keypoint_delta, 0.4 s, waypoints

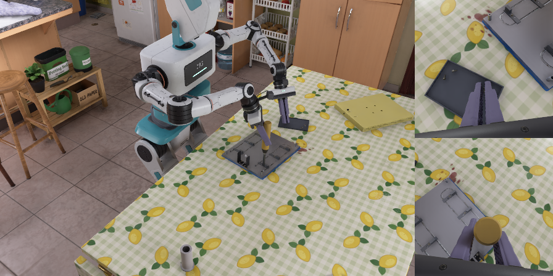R 236 995 1284, 42 91 -3, -8 1 -100, 31. L 376 1124 1604, 16 87 -47, -95 0 -31, 6. Base. Camera 1153, -1 61 79, 100 2 0

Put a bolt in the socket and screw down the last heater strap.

R500506499498498470503498531 L501507500486500496514500506 B500500500
